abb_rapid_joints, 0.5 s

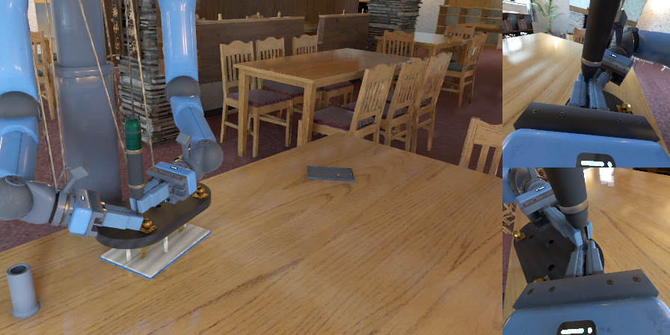R joints 14 10 74 68 -90 85, 523 -115 126, 19 91 -38, 98 -21 -1, 9. L joints -18 5 78 86 -49 87, 524 -102 161, 39 -91 -13, -92 -39 1, 9. Torso joints 724. Base. Camera 1291 -403 573, -74 55 -38, 58 81 3
T_ROB_R: MoveAbsJ [14.3,10.4,74.0,68.0,-90.2,84.5], vmax, fine, tool0;
T_ROB_R: g_MoveTo 9.2;
T_ROB_L: MoveAbsJ [-17.9,4.6,77.7,86.1,-48.7,86.9], vmax, fine, tool0;
T_ROB_L: g_MoveTo 9.4;
Set_torso [724.4];
Set_base [0.0,0.0,0.0];

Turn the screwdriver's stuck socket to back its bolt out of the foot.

T_ROB_R: MoveAbsJ [14.1,10.2,74.4,67.8,-89.9,84.3], vmax, fine, tool0;
T_ROB_R: g_MoveTo 0.0;
T_ROB_L: MoveAbsJ [-17.9,4.6,77.6,86.5,-48.6,86.3], vmax, fine, tool0;
T_ROB_L: g_MoveTo 0.0;
Set_base [0.1,-0.1,0.0];
